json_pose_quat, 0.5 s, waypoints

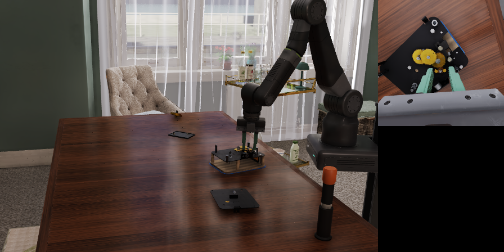R 452 140 847, 1 -7 -100, -100 8 -2, 32. Base. Camera 583 1813 1403, 7 -96 -27, -100 -7 1
{"arm": {"position": [0.452, 0.140, 0.847], "rotation": [0.019, 0.679, -0.733, 0.030], "gripper": 0.032}, "base": [0.000, 0.000, 0.000]}

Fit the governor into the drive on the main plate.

{"arm": {"position": [0.453, 0.139, 0.838], "gripper": 0.028}}
